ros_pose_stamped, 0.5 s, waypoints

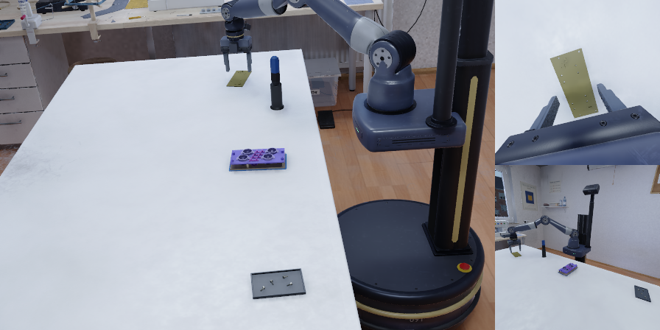R 554 -424 43, -1 1 -100, -97 24 1, 76. Base. Camera 443 1758 900, 4 -86 -51, -100 -1 -8
pose: {position: {x: 0.5539, y: -0.4237, z: 0.0430}, orientation: {x: 0.618, y: -0.786, z: -0.008, w: 0.000}}
gripper: {position: 0.0755}
base: {forward: 0.0000, left: 0.0000, turn_left: 0.000}

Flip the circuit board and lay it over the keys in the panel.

pose: {position: {x: 0.5541, y: -0.4229, z: 0.0019}, orientation: {x: 0.618, y: -0.786, z: 0.002, w: 0.003}}
base: {forward: 0.0001, left: 0.0002, turn_left: 0.000}
